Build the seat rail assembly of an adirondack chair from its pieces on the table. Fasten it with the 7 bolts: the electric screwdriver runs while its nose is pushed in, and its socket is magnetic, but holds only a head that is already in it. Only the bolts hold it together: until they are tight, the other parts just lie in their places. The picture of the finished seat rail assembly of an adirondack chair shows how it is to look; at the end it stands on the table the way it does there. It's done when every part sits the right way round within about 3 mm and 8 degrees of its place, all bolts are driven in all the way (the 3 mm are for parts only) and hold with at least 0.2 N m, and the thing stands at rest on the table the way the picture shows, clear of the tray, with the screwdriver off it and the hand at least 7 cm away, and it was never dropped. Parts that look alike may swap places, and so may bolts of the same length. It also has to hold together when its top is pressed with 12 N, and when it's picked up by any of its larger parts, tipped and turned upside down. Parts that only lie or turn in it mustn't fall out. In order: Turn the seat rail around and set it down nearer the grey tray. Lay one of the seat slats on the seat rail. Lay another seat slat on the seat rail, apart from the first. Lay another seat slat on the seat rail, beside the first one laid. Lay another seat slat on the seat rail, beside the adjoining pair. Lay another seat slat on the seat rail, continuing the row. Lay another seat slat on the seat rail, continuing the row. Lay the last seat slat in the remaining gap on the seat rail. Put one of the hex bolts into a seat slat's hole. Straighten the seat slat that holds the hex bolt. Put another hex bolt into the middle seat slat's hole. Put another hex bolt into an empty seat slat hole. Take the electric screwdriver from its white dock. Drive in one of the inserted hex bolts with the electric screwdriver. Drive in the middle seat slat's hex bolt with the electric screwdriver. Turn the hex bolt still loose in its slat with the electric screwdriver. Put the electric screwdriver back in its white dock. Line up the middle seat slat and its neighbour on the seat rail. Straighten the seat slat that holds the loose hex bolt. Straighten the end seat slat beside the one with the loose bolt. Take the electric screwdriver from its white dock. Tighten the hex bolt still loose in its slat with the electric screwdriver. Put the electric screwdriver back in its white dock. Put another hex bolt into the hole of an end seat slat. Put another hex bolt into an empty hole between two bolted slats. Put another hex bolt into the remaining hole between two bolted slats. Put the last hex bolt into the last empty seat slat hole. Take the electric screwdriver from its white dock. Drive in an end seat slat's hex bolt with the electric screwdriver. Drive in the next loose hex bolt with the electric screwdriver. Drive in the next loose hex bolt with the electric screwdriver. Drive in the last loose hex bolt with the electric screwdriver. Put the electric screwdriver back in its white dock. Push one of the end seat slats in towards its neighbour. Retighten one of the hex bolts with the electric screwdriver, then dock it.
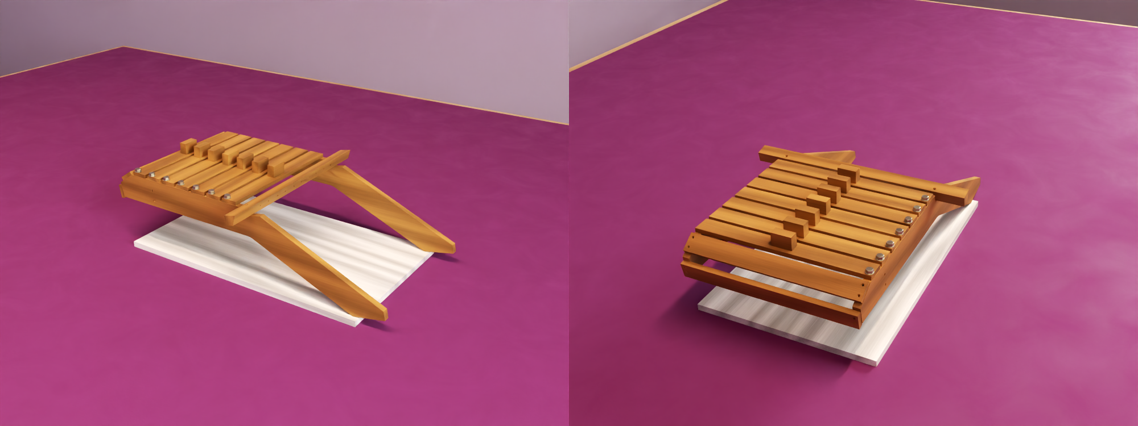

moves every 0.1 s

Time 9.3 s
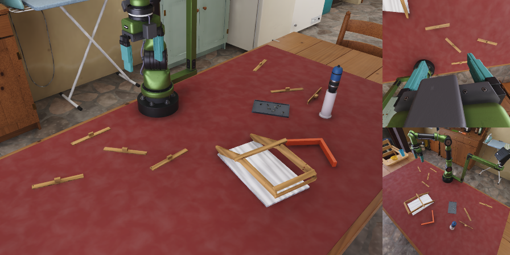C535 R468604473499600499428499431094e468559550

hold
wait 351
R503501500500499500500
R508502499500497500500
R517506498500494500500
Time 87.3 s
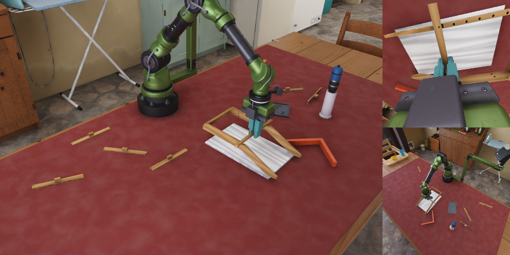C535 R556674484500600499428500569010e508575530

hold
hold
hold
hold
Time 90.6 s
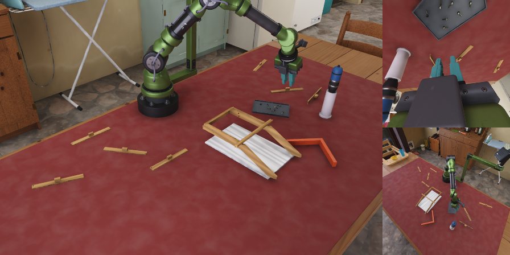C535 R601664561523594527423500564020e518577550

R543513525504499496500
R545515524504499495500
R547515520505499495500
R547514516505499496500
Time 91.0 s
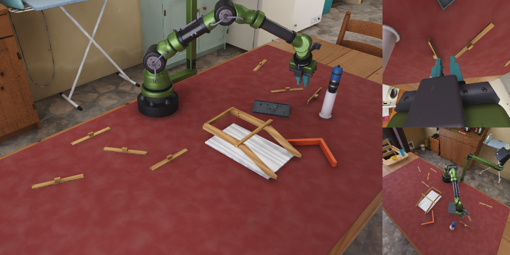C535 R622671572528590534422500563020e531591552

R543512510504499496500
R537509506503499496500
R527506503502499497500
R517504501502499498500
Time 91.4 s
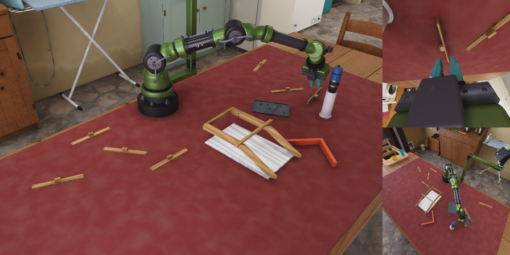C535 R636675575530587538421500561020e541609553

R508502499
hold
hold
R500500500
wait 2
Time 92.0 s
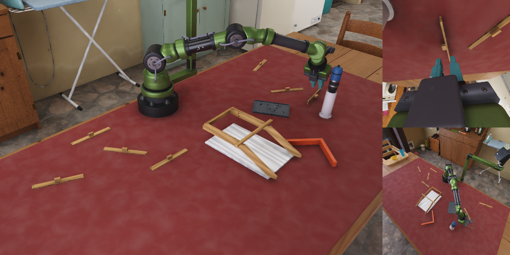C535 R637675575531587539421501561020e542613553

hold
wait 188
R499503500
R497508500
R495514500
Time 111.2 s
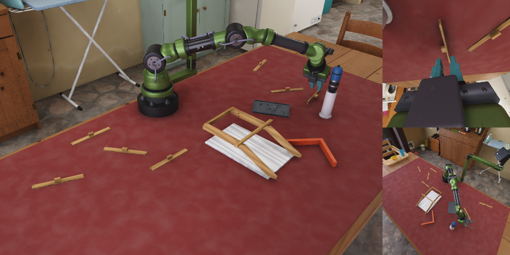C535 R636677575531587539421501561020e542612553

R495518501
R496518501
R496515501
R495510502
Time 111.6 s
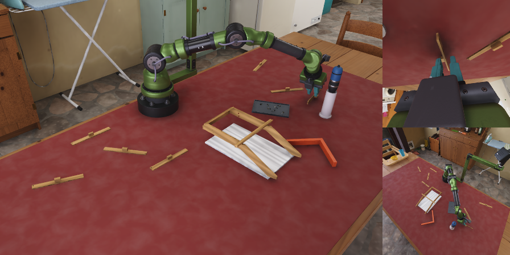C535 R634684575531587539421501561020e542612552

R493505504
R493502505
R495502505
R497501503
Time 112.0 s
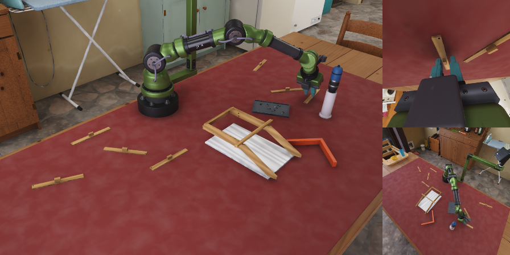C535 R632686577531587539421501561020e541609552

hold
R500499500
hold
hold
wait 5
